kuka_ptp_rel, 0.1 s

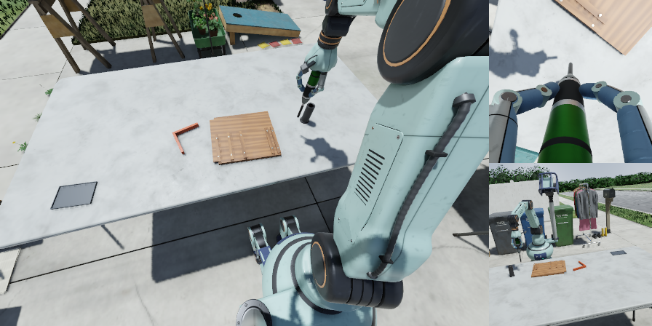R joints 19 18 81 4 71 -19, 490 -163 249, 1 0 -100, 100 -2 1, 27, tips 0 -23 146, 17 10 146, -19 11 146. Torso joints 180. Base. Head -14 62. Camera 41 194 650, 46 -11 -88, -24 -97 0

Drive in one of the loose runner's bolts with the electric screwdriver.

PTP_REL {A1 -1.84, A2 -2.09, A3 4.58, A4 -0.29, A5 -2.60, A6 1.79}
GRIP(13.0)
